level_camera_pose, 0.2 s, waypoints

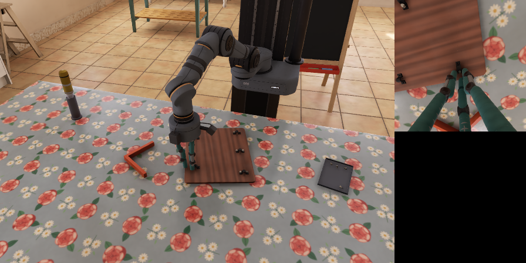R -36 738 785, 7 100 0, 51 -3 -86, 18. Base. Camera 766, -1 60 80, 100 1 0
R491684446507600500551497414018 B500500500

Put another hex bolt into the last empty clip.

R491682446507600500551497414017
